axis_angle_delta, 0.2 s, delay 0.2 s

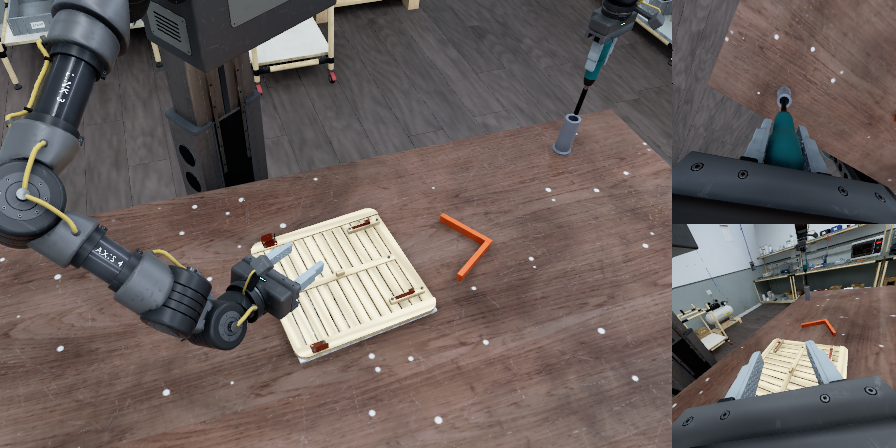R 432 -252 217, -9 97 -23, 100 9 0, 59. L 562 602 266, 0 0 -100, -20 -98 0, 34. Base. Camera 893 -689 1007, -44 51 -74, 75 67 1

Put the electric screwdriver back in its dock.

right position: 0.0 0.0 0.0
left position: -0.2 -0.2 -0.8; gripper: 0.0
base: 0.0 0.0 0.0
